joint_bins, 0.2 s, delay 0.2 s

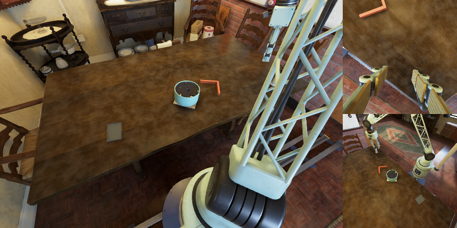R joints 49 34 88 -12 58 103, 531 -660 243, -14 -11 -98, 56 -83 2, 70. Torso joints 7. Base. Camera 49 180 670, 56 -25 -79, -41 -91 0

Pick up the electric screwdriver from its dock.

137 137 105 129 144 127 101 128 128 128 128
